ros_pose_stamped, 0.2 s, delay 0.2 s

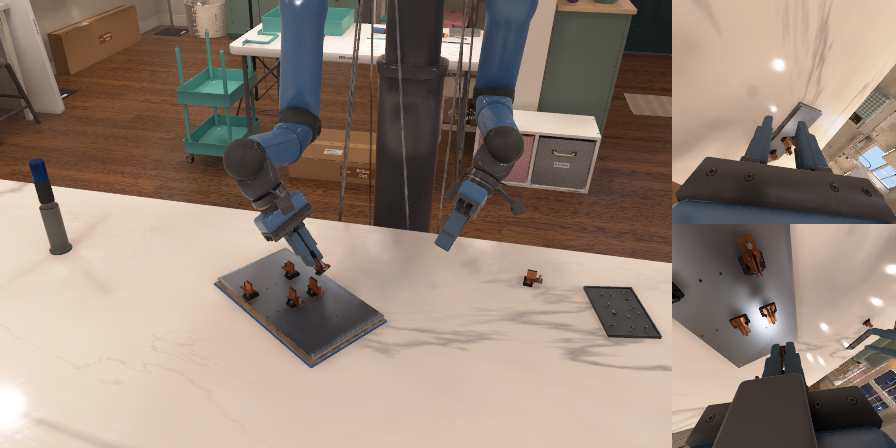R 472 -99 107, 4 55 -83, -78 53 32, 8. L 361 139 107, 54 -40 -74, 80 -3 60, 32. Camera 1369 166 747, -83 -20 -52, -24 97 0
right_pose: {position: {x: 0.4715, y: -0.0995, z: 0.1070}, orientation: {x: -0.412, y: 0.865, z: 0.251, w: 0.141}}
right_gripper: {position: 0.0078}
left_pose: {position: {x: 0.3606, y: 0.1385, z: 0.1068}, orientation: {x: 0.714, y: 0.601, z: 0.081, w: 0.351}}
left_gripper: {position: 0.0324}

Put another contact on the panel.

right_pose: {position: {x: 0.5287, y: -0.1609, z: 0.0918}, orientation: {x: -0.456, y: 0.889, z: 0.038, w: 0.014}}
right_gripper: {position: 0.0050}
left_pose: {position: {x: 0.3254, y: 0.2426, z: 0.0806}, orientation: {x: 0.763, y: 0.628, z: 0.138, w: 0.061}}
